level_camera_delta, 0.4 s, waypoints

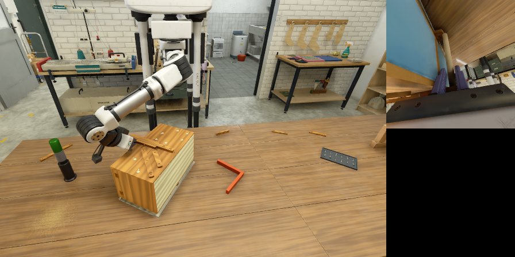R -231 476 613, 26 75 61, -91 -2 41, 21. Base. Camera 1380, 1 54 84, 100 -2 0

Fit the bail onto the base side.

R496492491
